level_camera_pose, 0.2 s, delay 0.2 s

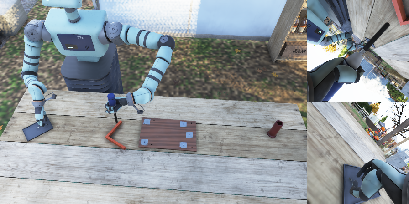R -621 1125 772, 0 100 0, -5 0 -100, 5, tips 15 27 91, 15 52 92, 5 36 63. L -226 897 675, -63 7 -78, 77 -11 -63, 0, tips 31 -55 85, 17 -30 60, 5 -28 60. Base. Camera 1905, 0 77 64, 100 0 0
R345781443500600500495500400005t500500500i500500500m500500500 L444724419437507422577489437000t500500500i500500500m500500500 B500500500

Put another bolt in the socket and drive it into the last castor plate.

R347784443500600500495500400005 L423722428425507435565490424000t498492495i500493483m500491487
